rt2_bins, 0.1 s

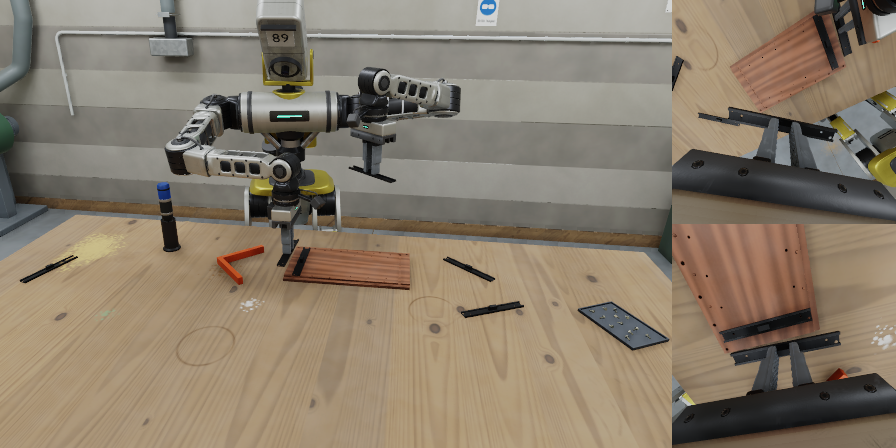R 471 -12 64, 0 0 -100, 97 -25 0, 17. L 431 201 254, 0 0 -100, -81 -58 0, 17. Base. Camera 1599 9 623, -91 8 -40, 9 100 1

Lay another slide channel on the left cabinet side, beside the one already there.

0 126 143 128 128 128 129 255 128 128 128 128 128 128 255 128 128 128
